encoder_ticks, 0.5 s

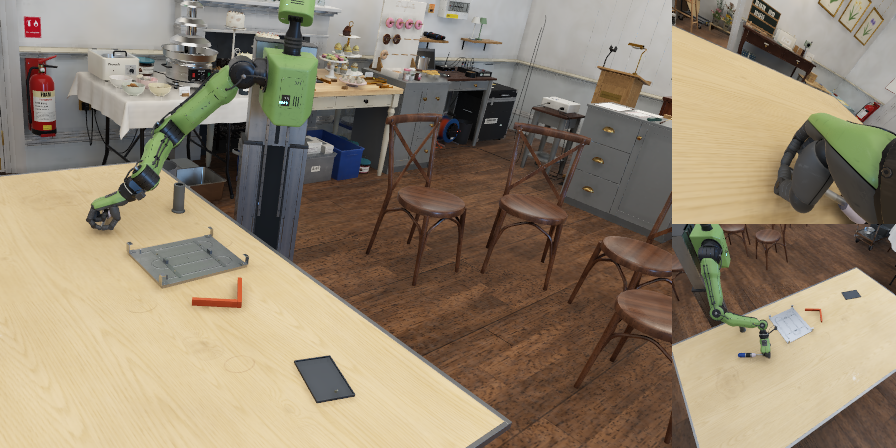R joints -2 45 80 -75 96, 395 -599 769, 10 -14 -98, -3 -99 14, 0, tips 18 39 106, 19 51 108, 7 44 64, -10 42 57. Torso joints 707. Base. Camera 2199 -368 1657, -88 26 -40, 22 96 15
2027,2564,2956,1194,3143,0,18,39,106,19,51,108,7,44,64,-10,42,57,707,0,0,2048

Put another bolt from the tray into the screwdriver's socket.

2025,2566,2954,1196,3144,0,17,41,104,20,47,105,7,44,64,-10,42,57,707,0,0,2048
